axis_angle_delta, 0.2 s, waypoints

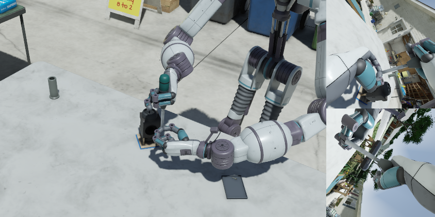R 794 51 325, 98 -18 -2, 18 98 3, 0, tips 48 75 129, 29 48 84, 8 47 83. L 713 67 170, -16 -99 4, -96 16 24, 0, tips 24 -51 133, 28 -66 136, 9 -55 83. Base. Camera 1482 913 1112, -54 -59 -60, -76 64 5

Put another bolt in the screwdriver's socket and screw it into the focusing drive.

right position: -0.1 0.0 0.0; rotation: -0.82 0.15 0.55 0.1; thumb: -0.1 0.4 -0.2; index: 0.1 0.7 -1.2; middle: 0.0 0.7 -1.1
left position: 0.0 0.1 -0.2; gripper: 0.0; thumb: 0.2 -0.2 -0.1; index: 0.1 0.4 -0.2; middle: 0.0 0.0 0.0
base: 0.0 0.0 0.0
